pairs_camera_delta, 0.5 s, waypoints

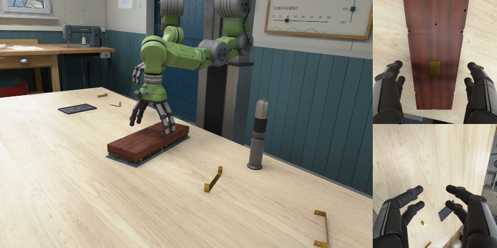R -188 -169 1318, -53 85 -6, -65 -45 -62, 45, tips 18 -31 147, 18 30 147, -18 30 147, -18 -31 147. L -117 6 1051, -6 95 31, -85 -21 48, 126, tips 18 74 147, 18 -74 147, -18 -73 147, -18 74 147. Base. Camera 423, 5 -95 -32

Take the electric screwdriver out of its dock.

R: position x=+0 y=+0 z=+0 rotation rx=-0.1 ry=+0.1 rz=+0.0 grip=+1 thumb thumb_x=+0 thumb_y=+0 thumb_z=+0 index index_x=+0 index_y=+0 index_z=+0 middle middle_x=+0 middle_y=+0 middle_z=+0 ring ring_x=+0 ring_y=+0 ring_z=+0 | L: position x=+0 y=-2 z=+0 rotation rx=+0.1 ry=+0.0 rz=-0.1 thumb thumb_x=+0 thumb_y=-1 thumb_z=+1 index index_x=+0 index_y=+0 index_z=+0 middle middle_x=+0 middle_y=+0 middle_z=+0 ring ring_x=+0 ring_y=-1 ring_z=+0 | base forward=+0 left=+0 turn_left=+0.0
